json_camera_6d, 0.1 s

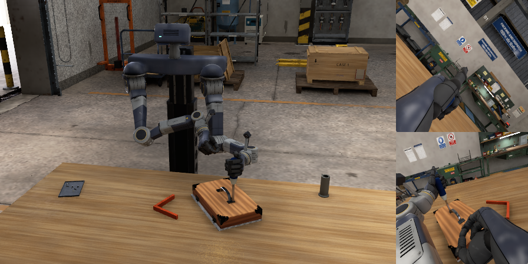R 98 102 1927, 68 71 -16, -48 27 -83, 0, tips 18 39 105, 20 50 107, 7 45 62, -10 43 56, -22 42 51. L 91 126 1637, -92 7 -38, -39 -21 90, 0, tips 64 -96 79, 21 -40 77, 5 -38 76, -11 -36 75, -29 -47 76. Base. Camera 946, -1 -93 -35
{"right": {"position": [0.098, 0.102, 1.927], "rotation": [0.550, -0.646, -0.529, -0.480, 0.274, -0.833], "gripper": 0.000, "thumb": [0.018, 0.039, 0.105], "index": [0.020, 0.050, 0.107], "middle": [0.007, 0.045, 0.062], "ring": [-0.010, 0.043, 0.056], "little": [-0.022, 0.042, 0.051]}, "left": {"position": [0.091, 0.126, 1.637], "rotation": [0.013, -0.975, -0.220, -0.388, -0.208, 0.898], "gripper": 0.000, "thumb": [0.064, -0.096, 0.079], "index": [0.021, -0.040, 0.077], "middle": [0.005, -0.038, 0.076], "ring": [-0.011, -0.036, 0.075], "little": [-0.029, -0.047, 0.076]}, "base": [0.000, 0.000, 0.000]}

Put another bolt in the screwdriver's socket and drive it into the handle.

{"right": {"position": [0.098, 0.102, 1.928], "rotation": [0.550, -0.646, -0.529, -0.480, 0.273, -0.833], "gripper": 0.000, "thumb": [0.018, 0.043, 0.103], "index": [0.020, 0.048, 0.105], "middle": [0.007, 0.045, 0.063], "ring": [-0.010, 0.043, 0.055], "little": [-0.021, 0.041, 0.051]}, "left": {"position": [0.090, 0.119, 1.637], "rotation": [0.013, -0.976, -0.216, -0.358, -0.206, 0.911], "gripper": 0.000, "thumb": [0.064, -0.096, 0.079], "index": [0.021, -0.042, 0.072], "middle": [0.005, -0.040, 0.070], "ring": [-0.012, -0.038, 0.069], "little": [-0.029, -0.046, 0.074]}, "base": [0.000, 0.000, 0.000]}
